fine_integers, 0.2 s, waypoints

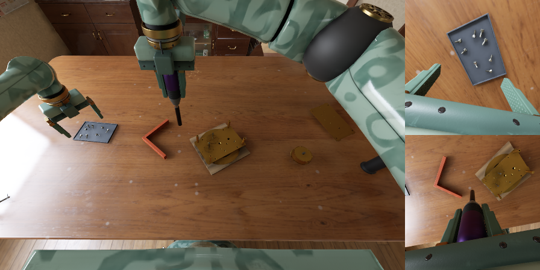R 484 72 271, -1 0 -100, -2 -100 0, 34. L 530 435 83, 0 0 -100, 74 -67 0, 110. Base. Head 0 55. Camera 167 0 534, 57 0 -82, 0 -100 0
48390,7183,27065,-31411,247,178,3373,53007,43525,8300,-28724,-12662,-17,11000,0,0,0,-10,9605

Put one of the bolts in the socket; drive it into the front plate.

48344,7081,27124,-31380,287,153,0,53406,42557,7059,-24048,-20219,-105,11000,4,-33,1,-8,9605
